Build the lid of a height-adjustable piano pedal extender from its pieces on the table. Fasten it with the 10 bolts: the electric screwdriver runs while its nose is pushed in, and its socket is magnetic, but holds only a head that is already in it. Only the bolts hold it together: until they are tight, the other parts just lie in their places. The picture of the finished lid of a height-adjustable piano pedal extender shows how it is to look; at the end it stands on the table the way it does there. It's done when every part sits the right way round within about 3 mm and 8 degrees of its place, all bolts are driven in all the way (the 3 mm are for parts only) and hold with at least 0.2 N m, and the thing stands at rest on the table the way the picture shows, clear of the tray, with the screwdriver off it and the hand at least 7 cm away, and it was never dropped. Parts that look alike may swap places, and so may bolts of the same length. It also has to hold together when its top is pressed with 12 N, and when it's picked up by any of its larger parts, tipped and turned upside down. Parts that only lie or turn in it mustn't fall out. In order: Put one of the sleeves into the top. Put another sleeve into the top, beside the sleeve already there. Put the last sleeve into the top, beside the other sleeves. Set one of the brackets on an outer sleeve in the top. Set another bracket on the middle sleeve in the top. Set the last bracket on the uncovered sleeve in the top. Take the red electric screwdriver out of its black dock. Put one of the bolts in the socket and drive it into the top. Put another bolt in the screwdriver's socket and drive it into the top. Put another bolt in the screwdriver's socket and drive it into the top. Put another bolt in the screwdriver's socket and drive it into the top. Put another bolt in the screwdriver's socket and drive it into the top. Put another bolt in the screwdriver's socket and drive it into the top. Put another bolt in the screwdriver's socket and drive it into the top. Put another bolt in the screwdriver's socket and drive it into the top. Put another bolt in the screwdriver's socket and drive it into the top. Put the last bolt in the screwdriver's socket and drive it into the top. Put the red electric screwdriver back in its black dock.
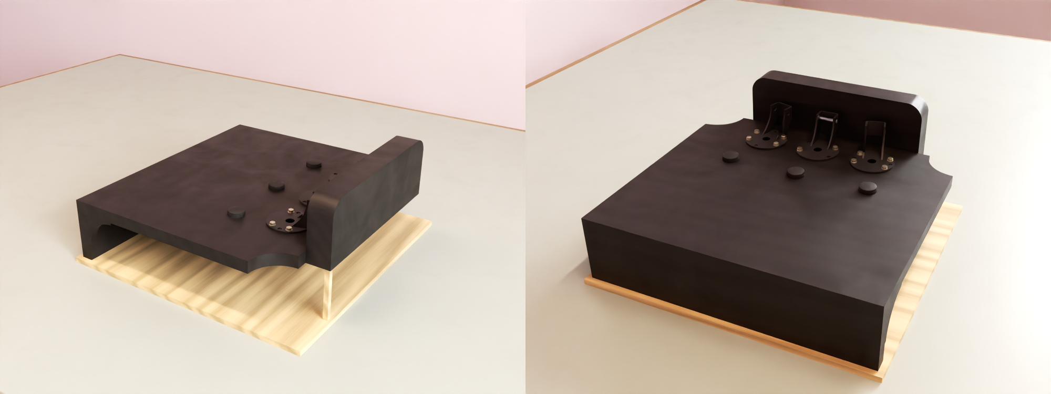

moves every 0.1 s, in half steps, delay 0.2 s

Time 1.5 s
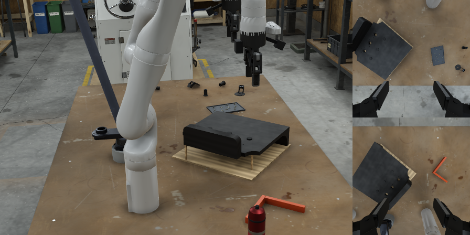C523 R556623607500600500506500400085e499533555 L552613704500600500494500600085e489534751

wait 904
R501496498 L502498504500498500500
R502490497 L504492509500494500500
R509482489 L508486523499488497500
R517474475 L511478536499480495500
R527472453 L508480551499472495500
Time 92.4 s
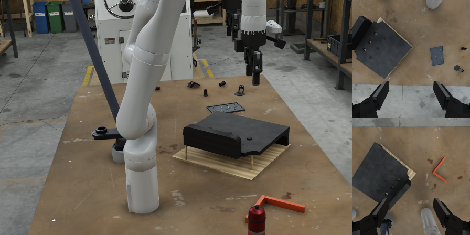C523 R557621607500600500506500400085e498533555 L552612705500600500491500600085e489534751

R533478434 L499486566499466495500
R538490421 L490494575497464494500
R543504412 L480500579498464492500
R543518409 L472508578498462492500
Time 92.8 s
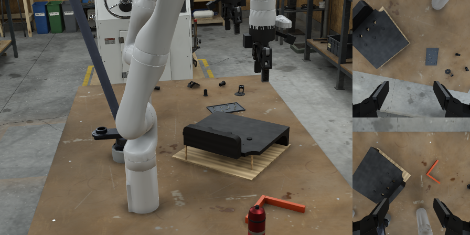C523 R563616595500600500506500400085e497533553 L553609717505600499469502595085e480532750

R543528412 L467514582495462493460
R543538416 L465518581495462493460
R545548417 L463520578495462493460
R538554425 L462524575495462493470
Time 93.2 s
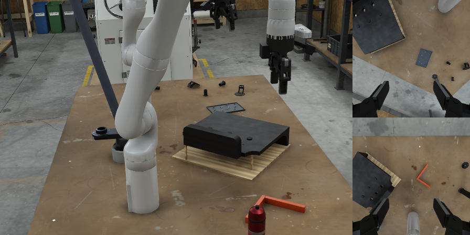C523 R572620577500600500507500400085e500535546 L547611735511599499444507583079e462529740

R531554437 L459528576492462493500
R522550453 L458530573492464493500
R513544468 L457532572492464493500
R507530483 L457530572492464493500
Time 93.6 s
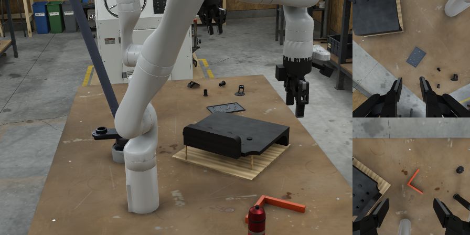C523 R579632561500600500506500400085e506540537 L539616751516599497424514564038e454529725

R504518493 L456528569492462493500
R500508500 L455528567492462493500
L454530564492464493500
L453534566492464493500e515500502
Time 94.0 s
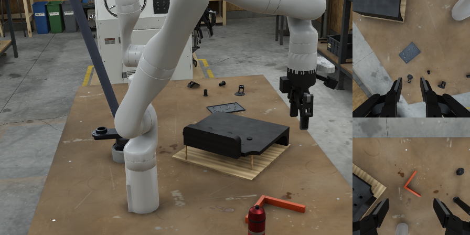C523 R581638558500600500506500400085e508542534 L530623766522598497411521540038e453530719

L452536565490462494500
R500500500 L448538563490464494500
L447538564490464494500
L448538563488464493500
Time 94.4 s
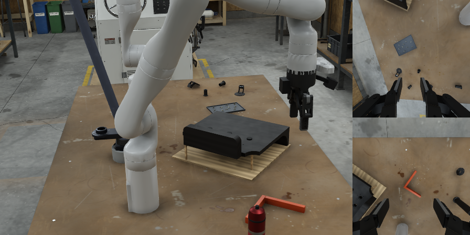C523 R581638558500600500506500400085e508542534 L520630780528596496405528512038e456529720

L448538558488464493500
L450536559487464495500
L449538556487464495500
L450540559487464495500
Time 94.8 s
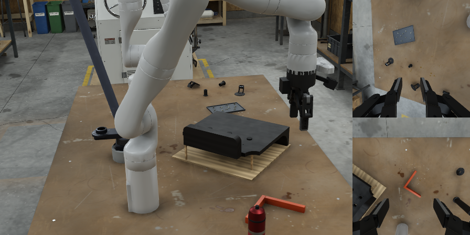C523 R581638558500600500506500400085e508542534 L509638793533594496407532484038e458529728

L454544557487464495500
L456544558487466495500
L452544556485466494500
L449542556485464494500e478516579
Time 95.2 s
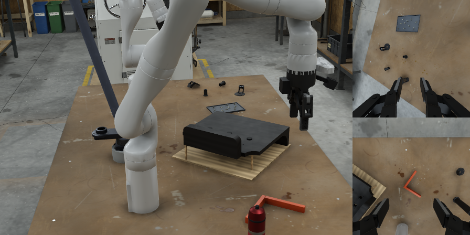C523 R581638558500600500506500400085e508542534 L498647805538592495416533457038e458529743

L446542554484466496500
L447542553484466496500
L446546550482466495500
L450548547483466493500
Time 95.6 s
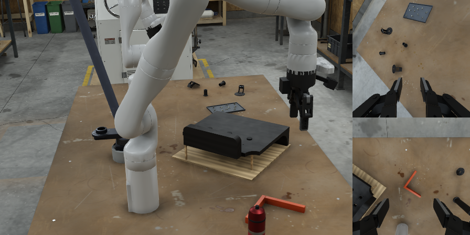C523 R581638558500600500506500400085e508542534 L487656817543590495431529433038e454532760

L448548546482466495500
L447550544482468495500
L448554539481468494500
L447558532481466494500
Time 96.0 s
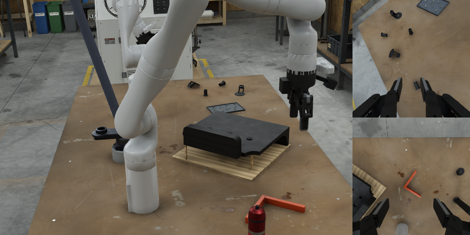C523 R581638558500600500506500400085e508542534 L476667827549587494452521415038e448539777

L448562526481468494500
L451564518481470496500
L458562508483472497500
L471554502488478498500
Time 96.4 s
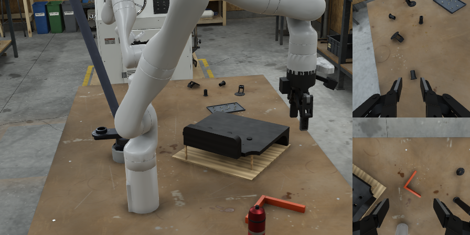C523 R581638558500600500506500400085e508542534 L465680834554584493474509404038e440549792

L487546499492486498500
L501532498497494498500
L505520499498498499500
L504512500
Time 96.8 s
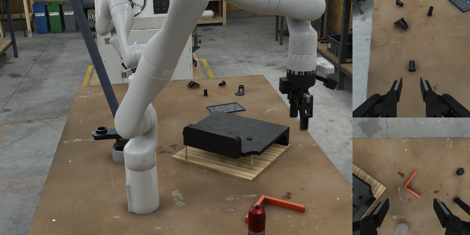C523 R581638558500600500506500400085e508542534 L460691834557582493488500401038e433558801

hold
L503502499
hold
hold
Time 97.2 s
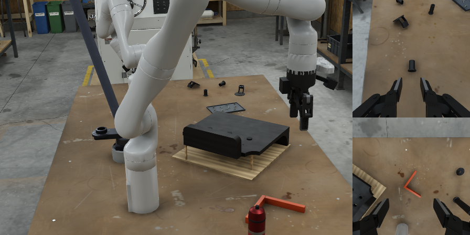C523 R581638558500600500506500400085e508542534 L461693834557582493488500401038e432560803

hold
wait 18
L500502500
L503504499
L509508496
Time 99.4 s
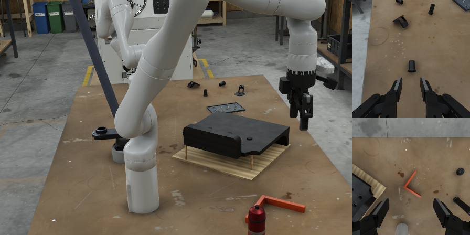C523 R581638558500600500506500400085e508542534 L461693834557582493488500401038e432560803

L516514496
L521520496
L521524496500498500500
L516522496
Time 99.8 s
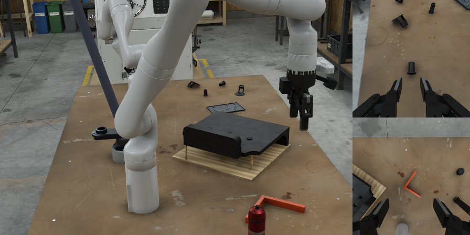C523 R581638558500600500506500400085e508542534 L463695834557582493488500401038e433560804

L514518496
L512512500
L509510500
hold
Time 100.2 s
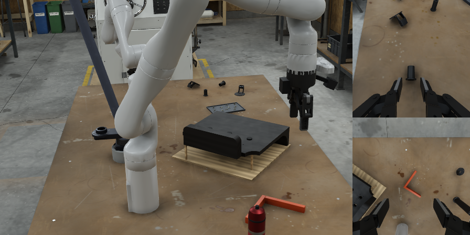C523 R581638558500600500506500400085e508542534 L467700833557582494489500401038e433563806

L501502498
L501500498500500500462
L500500500
hold
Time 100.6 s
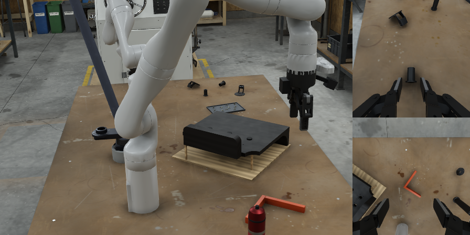C523 R581638558500600500506500400085e508542534 L468701833557582494489500401038e433563807

hold
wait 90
L500498500
L502492501
L505480499499500502500
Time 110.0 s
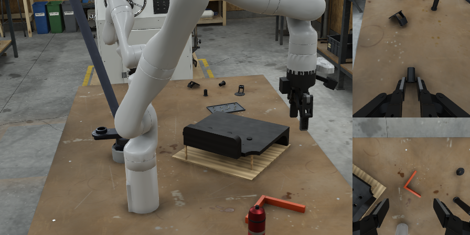C523 R581638558500600500506500400085e508542534 L468701833557582494489500401022e433563807

L515464495497500505500
L529452489495498509500
L546444480493498512500
L558442464491498516500
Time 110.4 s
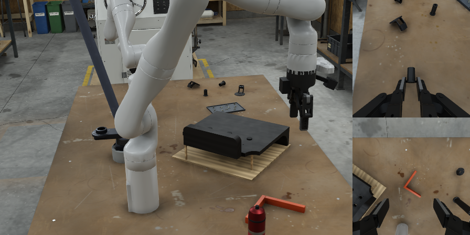C523 R581638558500600500506500400085e508542534 L470695832555583493490499401022e436560805

L560444447490496517500
L562450432490496517500
L560456424492496518500
L556462422492496518500
